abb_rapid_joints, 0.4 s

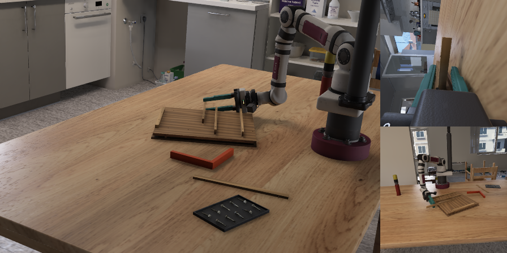R joints 33 71 108 94 93 -117, 491 -75 29, 88 42 -20, -18 -9 -98, 28. Camera -309 1556 567, 44 -84 -32, -87 -49 6
MoveAbsJ [32.7,71.3,107.9,93.6,92.7,-117.0], vmax, fine, tool0;
g_MoveTo 27.6;

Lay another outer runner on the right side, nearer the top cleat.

MoveAbsJ [34.6,70.2,109.9,91.6,93.3,-118.2], vmax, fine, tool0;
g_MoveTo 22.6;
